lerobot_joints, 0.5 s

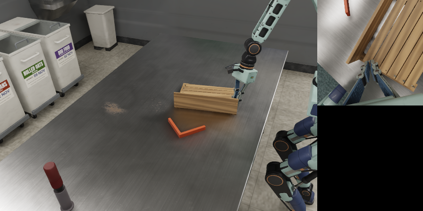R joints 18 29 30 132 -15 15 -34, 409 111 48, 11 20 -97, 83 -55 -2, 6. Torso joints 306. Base. Camera 193 1237 859, 41 -70 -59, -88 -46 -6
{"j1.pos": 18.0, "j2.pos": 28.8, "j3.pos": 30.3, "j4.pos": 132.1, "j5.pos": -14.9, "j6.pos": 14.6, "j7.pos": -34.0, "grip.pos": 4, "t1.pos": 305.6, "forward.pos": 0.0, "left.pos": 0.0, "turn_left.pos": 0.0}

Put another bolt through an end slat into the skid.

{"j1.pos": 13.9, "j2.pos": 28.6, "j3.pos": 26.7, "j4.pos": 132.7, "j5.pos": -16.2, "j6.pos": 12.6, "j7.pos": -31.8, "grip.pos": 0, "t1.pos": 305.6, "forward.pos": 0.0, "left.pos": 0.2, "turn_left.pos": 0.0}
